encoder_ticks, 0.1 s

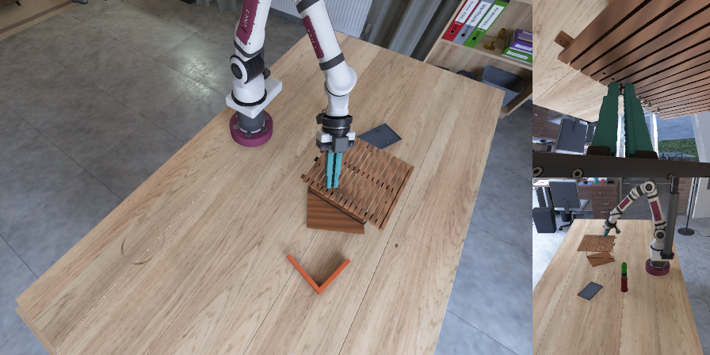R joints 9 11 127 -65 30 81, 384 -150 189, 37 -43 -83, 75 67 -1, 6. Camera 410 -489 725, -28 41 -87, 82 57 0
2149,2177,3489,1310,2384,2968,6

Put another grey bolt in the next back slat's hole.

2151,2182,3488,1315,2383,2964,0
